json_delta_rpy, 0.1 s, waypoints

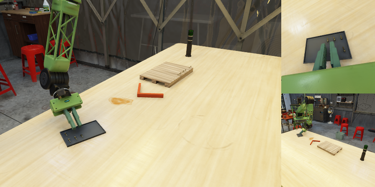R 605 -96 24, 13 -82 -55, -99 -16 0, 12. Base. Camera 503 -781 506, 42 78 -45, 88 -47 0

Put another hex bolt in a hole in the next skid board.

{"arm": {"position": {"x": 0.6, "y": -7.2, "z": 0.0}, "rotation": {"roll": 0.4, "pitch": -0.2, "yaw": 0.0}}, "base": {"forward": -0.3, "left": -0.1, "turn_left": 0.0}}
